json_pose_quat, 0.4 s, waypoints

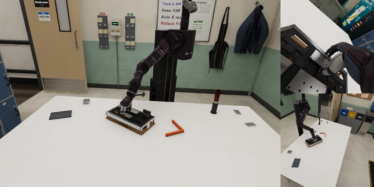R 83 -591 81, -3 -5 -100, 23 -97 4, 47, tips 13 10 105, 20 69 106, 5 69 105, -9 34 55, -18 33 50. Base. Camera 886 -1187 671, -68 61 -41, 66 75 2
{"arm": {"position": [0.083, -0.591, 0.081], "rotation": [0.021, 0.993, 0.117, -0.018], "gripper": 0.047, "thumb": [0.013, 0.010, 0.105], "index": [0.020, 0.069, 0.106], "middle": [0.005, 0.069, 0.105], "ring": [-0.009, 0.034, 0.055], "little": [-0.018, 0.033, 0.050]}, "base": [0.000, 0.000, 0.000]}

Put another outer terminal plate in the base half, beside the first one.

{"arm": {"position": [0.083, -0.590, 0.104], "rotation": [0.020, 0.993, 0.117, -0.018], "thumb": [0.013, 0.009, 0.105], "index": [0.020, 0.068, 0.106], "ring": [-0.008, 0.034, 0.054]}}
